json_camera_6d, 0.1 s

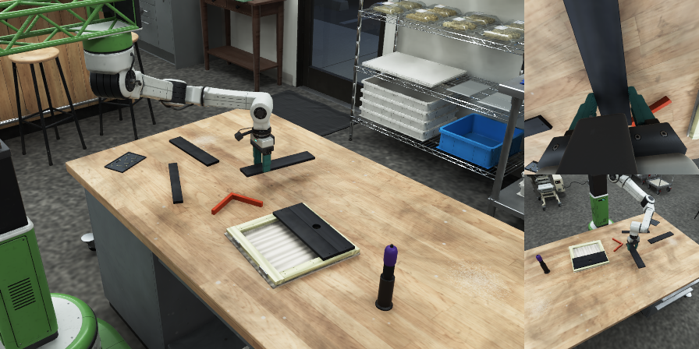R -1 -37 2087, 1 87 49, 47 43 -77, 59. Base. Camera 1077, -1 -87 -49
{"arm": {"position": [-0.001, -0.037, 2.087], "rotation": [0.880, -0.238, 0.410, 0.474, 0.430, -0.768], "gripper": 0.059}, "base": [0.000, 0.000, 0.000]}

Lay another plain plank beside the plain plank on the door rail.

{"arm": {"position": [0.005, -0.020, 2.055], "rotation": [0.947, -0.164, 0.278, 0.323, 0.463, -0.826], "gripper": 0.049}, "base": [0.000, 0.000, 0.000]}
